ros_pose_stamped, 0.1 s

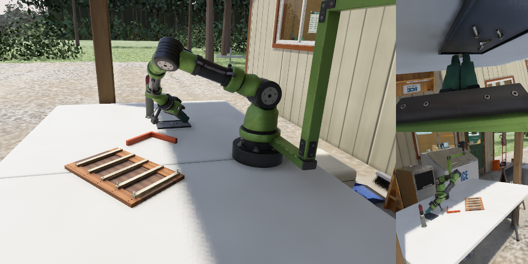R 178 -378 31, -64 -41 -65, 54 -84 -1, 6. Camera 393 787 382, -22 -92 -33, -97 22 2
pose: {position: {x: 0.1776, y: -0.3785, z: 0.0310}, orientation: {x: 0.870, y: 0.259, z: -0.403, w: 0.115}}
gripper: {position: 0.0062}

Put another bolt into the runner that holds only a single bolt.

pose: {position: {x: 0.1867, y: -0.3648, z: 0.0437}, orientation: {x: 0.874, y: 0.274, z: -0.389, w: 0.098}}
gripper: {position: 0.0002}
